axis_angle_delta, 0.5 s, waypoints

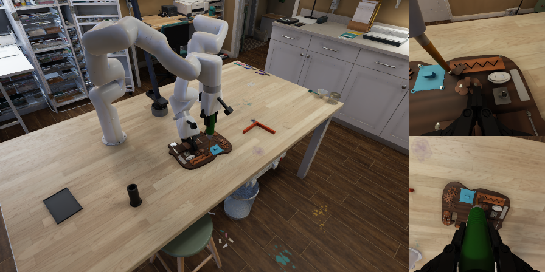R 482 -25 220, 2 0 -100, 14 -99 0, 37. L 415 -67 39, 75 -17 -64, -22 -98 0, 0. Camera 1099 -630 826, -57 53 -63, 66 75 2

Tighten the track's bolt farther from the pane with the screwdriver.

right position: 0.0 0.0 0.1; gripper: 0.0
left position: 0.0 0.0 -1.1; rotation: 0.01 0.93 -0.37 0.7
